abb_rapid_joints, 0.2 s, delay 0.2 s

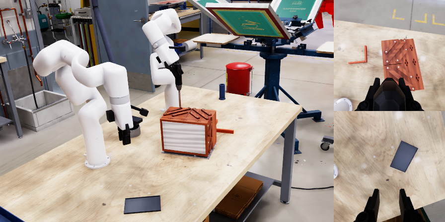R joints 21 -28 -33 129 -16 76 -67, 400 -450 289, 0 0 -100, 88 -47 0, 34. L joints 47 -34 14 127 -23 75 -108, 303 64 399, 53 9 -85, 16 -99 0, 32. Camera 1299 -1315 907, -57 73 -39, 80 59 -7
T_ROB_R: MoveAbsJ [21.3,-28.2,-33.3,128.8,-15.6,75.8,-67.1], vmax, fine, tool0;
T_ROB_R: g_MoveTo 34.5;
T_ROB_L: MoveAbsJ [46.9,-33.8,14.0,126.5,-23.0,75.3,-107.6], vmax, fine, tool0;
T_ROB_L: g_MoveTo 31.8;

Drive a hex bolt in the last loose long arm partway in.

T_ROB_L: MoveAbsJ [47.0,-33.9,14.0,127.1,-23.0,74.9,-107.5], vmax, fine, tool0;
T_ROB_L: g_MoveTo 0.0;
